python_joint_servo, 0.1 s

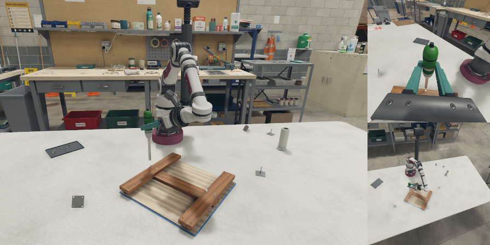R joints -9 48 82 -88 134 -80, 328 -93 969, -59 -70 -41, -76 65 0, 31. Camera 1093 -66 1278, -92 13 -36, 13 99 2
arm.servo_j([-0.161, 0.845, 1.426, -1.529, 2.332, -1.402])
arm.gripper.move(0.031)

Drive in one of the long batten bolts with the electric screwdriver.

arm.servo_j([-0.162, 0.848, 1.430, -1.528, 2.324, -1.396])
arm.gripper.move(0.000)
